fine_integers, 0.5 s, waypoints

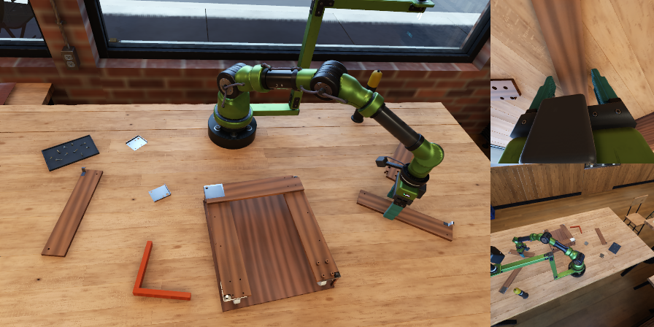R 354 446 22, 0 -1 -100, 85 -53 0, 72. Camera 837 -120 778, -66 14 -74, 12 99 8
35393,44617,2210,27430,15213,-70,7200

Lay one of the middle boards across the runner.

35497,44606,1372,27434,15222,-57,7200
